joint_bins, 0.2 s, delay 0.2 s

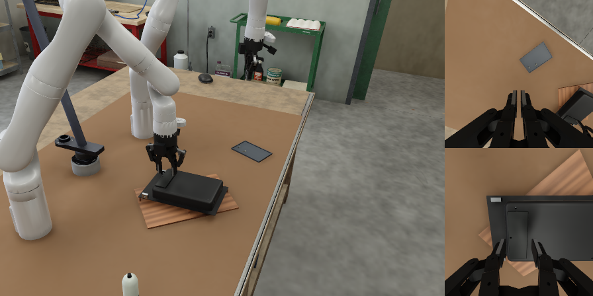R joints 37 31 -15 108 11 42 34, 343 -16 109, 1 2 -100, 100 4 1, 43. L joints -33 22 -25 80 8 82 -22, 481 451 315, -4 -2 -100, 51 -86 0, 6. Camera 830 -972 829, -25 82 -51, 94 33 6

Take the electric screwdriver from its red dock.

118 118 129 128 122 139 129 174 129 141 113 133 146 126 166 24
